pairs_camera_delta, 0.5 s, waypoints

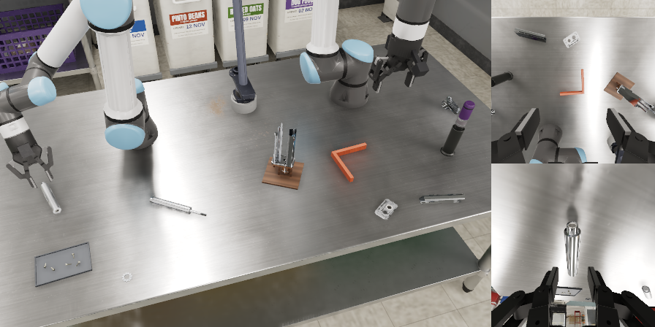R -633 44 1311, 30 89 34, 81 -43 40, 40. L 389 -208 1121, 1 69 72, -96 20 -18, 85. Camera 1043, -1 -70 -72

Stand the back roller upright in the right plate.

R: position x=+11 y=+45 z=+22 rotation rx=+0.0 ry=-0.2 rz=+0.1 | L: position x=+0 y=+0 z=+0
